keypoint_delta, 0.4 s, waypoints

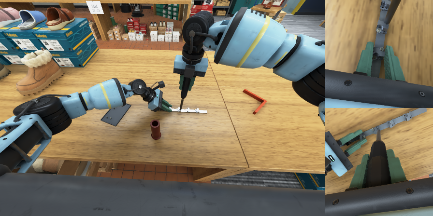R 98 319 356, -1 100 -2, 98 0 -22, 27. L 38 483 366, 74 67 -5, -6 0 -100, 19. Base. Camera 1266, 0 80 60, 100 0 0

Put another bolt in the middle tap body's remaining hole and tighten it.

R501503500526500494472500506 L500500500501500519499500481 B500500500
